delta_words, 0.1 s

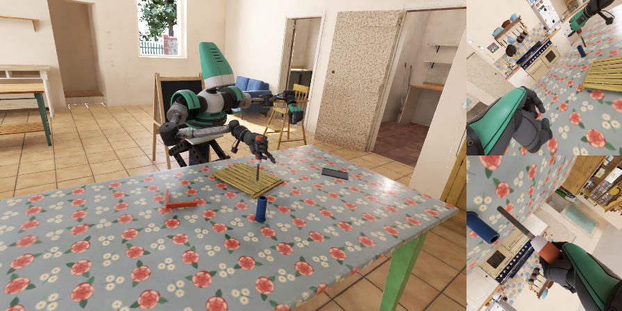R 134 402 986, 1 12 -99, 99 16 3, 0, tips 33 78 95, 29 110 121, 6 34 71, -9 30 68, -21 28 66. L 388 416 1537, 6 97 -25, -21 26 94, 3, tips 18 -34 107, 18 -60 108, 6 -43 74, -10 -40 66, -21 -39 59. Base. Camera 1424, 2 38 92, 100 -6 0

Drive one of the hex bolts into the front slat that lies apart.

R left 1 down 9 away 43 ccw 6 tipleft 1t500504496i499500500m500510483r499512478l498512481 L right 0 close 1t500500500i500501500m500500500r500500500l500500500 B500500500
